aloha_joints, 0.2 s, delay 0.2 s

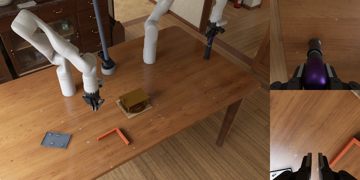R joints -39 34 -65 116 38 54 80, 408 -290 148, -1 1 -100, 80 60 0, 12. L joints -63 26 -1 97 1 57 62, 269 729 182, 0 0 -100, 0 -100 0, 34. Camera 1343 -610 1194, -61 39 -69, 53 85 0
[-1.102, 0.462, -0.017, 1.690, 0.009, 0.990, 1.082, 0.40, -0.675, 0.601, -1.129, 2.029, 0.672, 0.951, 1.403, 0.14]

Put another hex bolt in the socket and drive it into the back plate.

[-1.102, 0.461, -0.016, 1.688, 0.009, 0.996, 1.082, 0.00, -0.912, 0.571, -1.062, 2.014, 0.628, 0.935, 1.332, 0.14]
